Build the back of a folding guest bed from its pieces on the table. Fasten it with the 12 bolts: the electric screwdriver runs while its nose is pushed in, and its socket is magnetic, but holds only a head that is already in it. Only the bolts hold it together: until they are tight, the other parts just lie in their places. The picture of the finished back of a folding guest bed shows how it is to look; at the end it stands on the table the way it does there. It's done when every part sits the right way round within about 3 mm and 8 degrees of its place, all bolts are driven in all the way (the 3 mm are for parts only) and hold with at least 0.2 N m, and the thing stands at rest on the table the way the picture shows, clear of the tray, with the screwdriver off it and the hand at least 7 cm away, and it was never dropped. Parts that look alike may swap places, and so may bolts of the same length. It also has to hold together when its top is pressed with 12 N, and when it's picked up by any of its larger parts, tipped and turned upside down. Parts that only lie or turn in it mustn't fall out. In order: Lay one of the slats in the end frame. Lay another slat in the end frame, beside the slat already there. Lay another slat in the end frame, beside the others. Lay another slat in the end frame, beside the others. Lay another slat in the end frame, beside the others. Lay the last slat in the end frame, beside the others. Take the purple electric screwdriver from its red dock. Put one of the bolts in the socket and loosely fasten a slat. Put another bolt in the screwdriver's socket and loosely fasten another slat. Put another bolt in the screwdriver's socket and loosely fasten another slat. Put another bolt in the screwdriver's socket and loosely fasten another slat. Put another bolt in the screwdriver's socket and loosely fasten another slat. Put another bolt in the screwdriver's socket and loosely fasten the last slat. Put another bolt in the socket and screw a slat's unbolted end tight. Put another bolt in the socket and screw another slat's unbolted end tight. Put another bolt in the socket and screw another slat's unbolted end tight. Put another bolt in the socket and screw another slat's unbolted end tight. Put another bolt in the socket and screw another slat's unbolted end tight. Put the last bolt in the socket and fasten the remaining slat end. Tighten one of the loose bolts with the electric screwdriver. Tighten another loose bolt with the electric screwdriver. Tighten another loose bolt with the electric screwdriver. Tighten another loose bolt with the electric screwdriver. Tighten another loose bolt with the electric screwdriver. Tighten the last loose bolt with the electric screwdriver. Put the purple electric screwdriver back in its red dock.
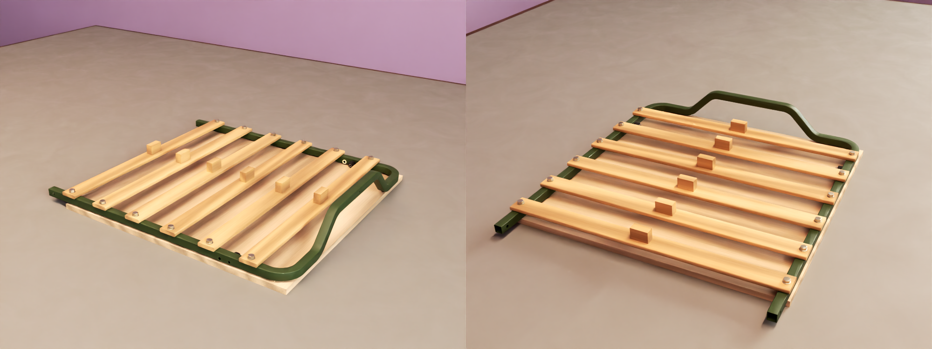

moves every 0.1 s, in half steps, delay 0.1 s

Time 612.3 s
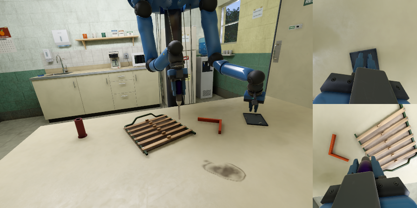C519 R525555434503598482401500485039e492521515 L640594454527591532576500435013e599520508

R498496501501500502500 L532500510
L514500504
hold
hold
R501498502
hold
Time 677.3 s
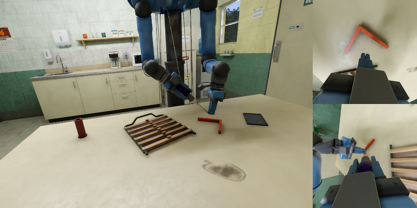C519 R537555429575564484438561451038e485522519 L566584431485599500498499400002e588520509

L503496500
L500498497
hold
L497500503
hold
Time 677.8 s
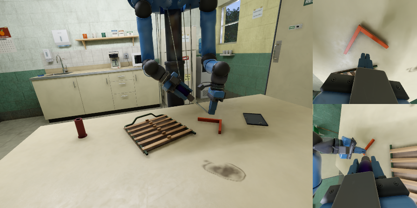C519 R537555429575564484438561451038e485522519 L566584430485599500498500400002e588520509

L500496503
hold
hold
R499498498503506500500 L502500499
R499498498513516500500 L500500500
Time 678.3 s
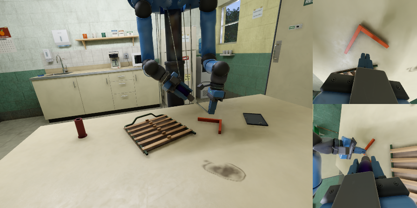C519 R537555429576564484438562451038e485522518 L566583431485599500498499400002e588520509

R497498500523524499500
R497500500526526500500
R497500500526528500500
R497500500526528500500
R497500500526528500500
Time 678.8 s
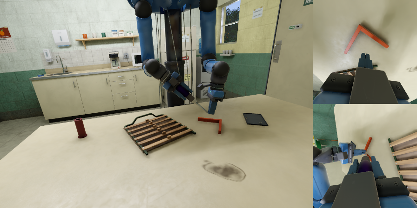C519 R536555429572567483431569478038e485522519 L566583431484599500498499400001e588520509

R497500500527528498500
R496500501527528498500
R497500503526528500500 L498498501
R498500501526528500500
R497500500526528500500 L499498498
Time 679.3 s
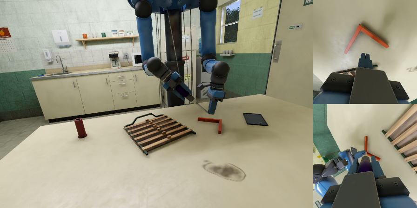C519 R536556429568571482430570515038e486522519 L566583431485599500498500400001e588520509

R498500501527528498500
R498500501527528498500
R501500502520520499500
R501498502497498500500
R501498502480482501500
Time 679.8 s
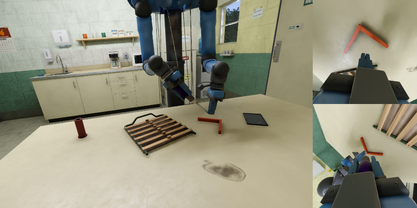C519 R535556429564575484438562548038e486522517 L566583430485599500498499400001e588520509

R500498500480480501500
R500498500487486500500
R500498500493494501500
hold
hold
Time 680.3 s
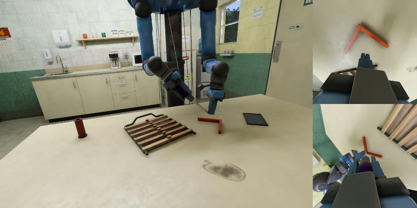C519 R535556429566573483433568531038e486522519 L566583430485599500498499400002e588520509

hold
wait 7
L498500501500502500514
L498500501500502500509
hold
hold
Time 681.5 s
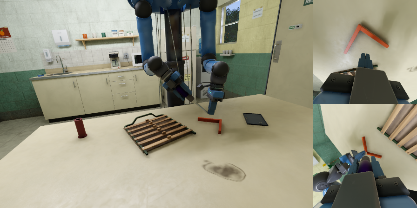C519 R535556429565574483433567531038e486522519 L566584430485599500498499400002e587520509

L501500502
L513508500498502501500
L524516498497508500500
R493492504500498503500 L529516497494518499500
R485484507499494506500 L527508498492528499500
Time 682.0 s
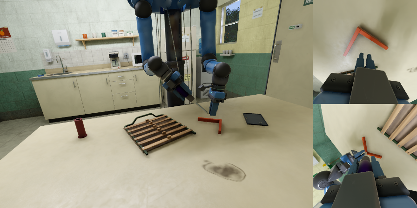C519 R535556429565573482433567530038e486522519 L568585430485599499495498400011e588520509

R480488514497490515500 L527504498489532499500
R480496519495486525500 L526502500489534499500
R482500522494484528500 L527500498489536499500
R482500522496482529500 L526502497489536499500
R482500522494482531500 L526504497489536499500
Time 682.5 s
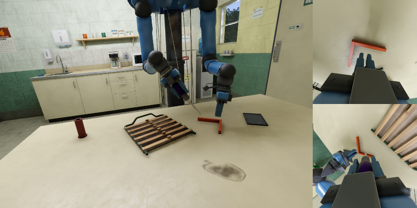C519 R530555433553583486419555520038e486522519 L576587430485599494465489407011e590521512

R481498521494482531500 L525504495489536499500
R482498522494482531500 L525504495489536499500
R482498522494482531500 L526504497489536499503
R482498522494482531500 L526504500489534499500
R481498524494482531500 L526502500489534499500
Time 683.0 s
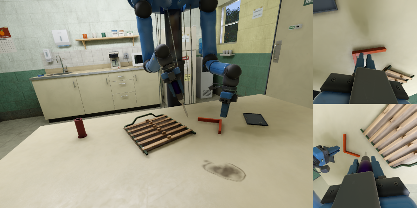C519 R525555439528595487404529502038e488522521 L583588429483598490435481426011e592522514

R482498522496484529500 L524502498489536499500
R484498518496486527500 L523502499489536499496
R487498513497488521500 L523502499490536500500
R492498509497492513500 L524502498489536499500
R497498505498496507500 L525504495489534499505
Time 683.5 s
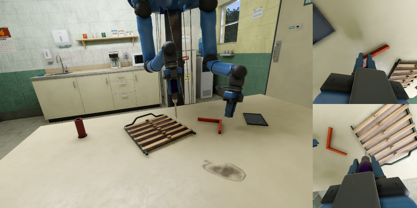C519 R520555444505599485401503487038e488523523 L590589428479597486414475455014e593522515

R498498504500498503500 L526504497489534499500
L526502497489536499500
R500496500 L524504498489536499500
L524504498489536499500
L526502500490536498500
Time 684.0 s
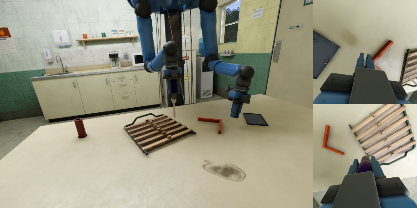C519 R520555444502599484401500485038e488523524 L597590427475595483404473489009e595522514

L526502500490536498500
L526502500489536499500
L526502500489534499500
L524500498489534499500
L524502498490536500500
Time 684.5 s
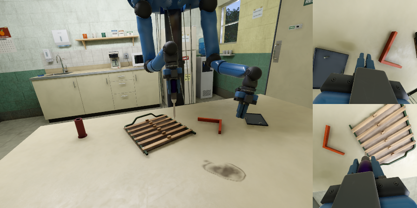C519 R520555444502599484401500485038e488523524 L604591427471594482406476524009e597521512

L524502498490536500500
L526502497489536499500
L527504498489536499500
L524504498489536499500
L526502500489536499500
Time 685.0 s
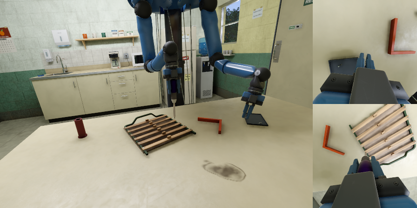C519 R520555444502599484401500485038e488523524 L611592427466593484420480557009e601520508

L526502500489534499500
L526502500489534499500
L526504500489536499500
L526502497489536499500
L524502498489536499500
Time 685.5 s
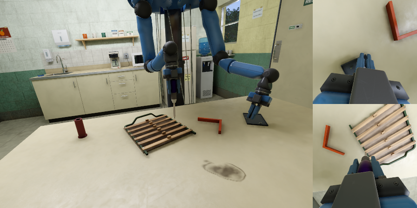C519 R520555444502599484401500485038e488523524 L618593426462591487444489582009e606517503

L526502500489536499500
L524502501490534498500
L521502501492530499500
L518500500492524499500
L511500501494516499500
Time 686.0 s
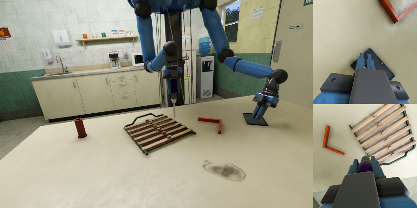C519 R520555444502599484401500485038e488523524 L624594426459591491474498596009e611514497

L506500501497508500500
hold
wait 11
L500498500
hold
hold
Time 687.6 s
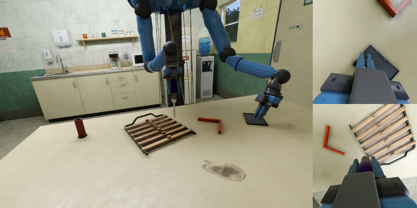C519 R520555444502599484401500485038e488523524 L626594426458591491481501598009e612513496

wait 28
L501500502
R501502504 L510506502501502494500
R499508508 L517514502503504487500
R498508507 L517518502503504487500
R500506503 L516520500501504492500
R500506500 L508520501501502494500
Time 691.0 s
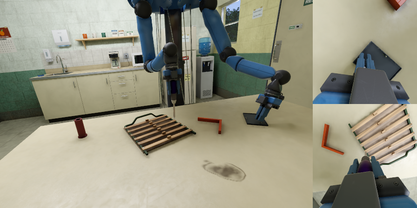C519 R519557445502599484401500485038e488523525 L629597427464593494483500599009e613513495

R500504500 L503518500
R500502500
L500502500500500500491
R500500500
R500500500
